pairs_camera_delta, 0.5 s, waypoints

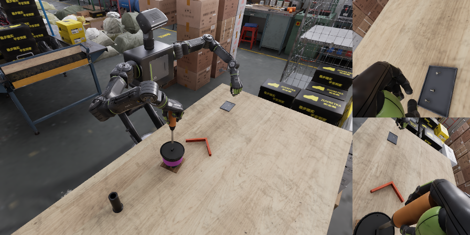R -18 11 889, 1 77 64, 84 -35 42, 28, tips 14 26 124, 24 70 125, 6 68 125, -10 43 56, -22 42 51. L 423 -168 1457, 1 77 63, -14 -63 77, 2, tips 17 -35 106, 18 -60 108, 6 -43 74, -10 -41 66, -21 -39 59. Base. Camera 884, -1 -77 -64

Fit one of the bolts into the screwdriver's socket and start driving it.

R: position x=+0 y=-1 z=-1 rotation rx=+0.1 ry=+0.0 rz=+0.0 grip=-15 thumb thumb_x=+2 thumb_y=+21 thumb_z=-6 index index_x=-1 index_y=-11 index_z=-3 middle middle_x=+1 middle_y=-10 middle_z=-5 ring ring_x=+0 ring_y=+0 ring_z=+0 little little_x=+1 little_y=-1 little_z=+1 | L: position x=+0 y=+0 z=+0 grip=-1 thumb thumb_x=+0 thumb_y=+0 thumb_z=+0 index index_x=+0 index_y=+0 index_z=+0 middle middle_x=+1 middle_y=+0 middle_z=+0 ring ring_x=+0 ring_y=+0 ring_z=+0 little little_x=+0 little_y=+0 little_z=+1 | base forward=+0 left=+0 turn_left=+0.0
